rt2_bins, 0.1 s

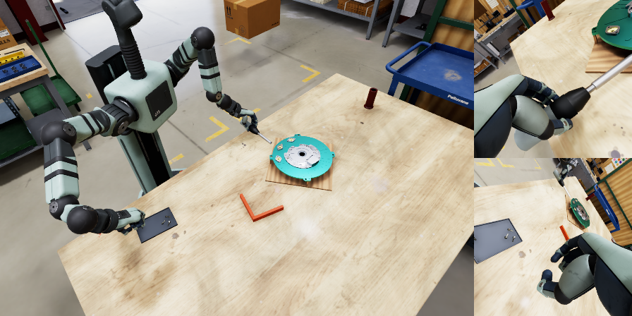R 409 -511 195, 0 0 -100, 30 95 0, 7, tips 14 25 91, 15 54 92, 6 36 62, -8 34 55. L 460 211 57, 29 -13 -95, -43 -90 -1, 28, tips 13 -18 105, 18 -59 105, 3 -58 105, -11 -57 102. Base. Camera 961 -759 983, -37 59 -72, 88 46 -7

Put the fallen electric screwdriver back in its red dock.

0 128 128 128 128 128 128 231 128 128 128 128 128 128 128 128 128 128 128 128 128 128 140 128 128 128 214 128 128 128 128 128 128 128 128 128 128 128 128 128 128 128
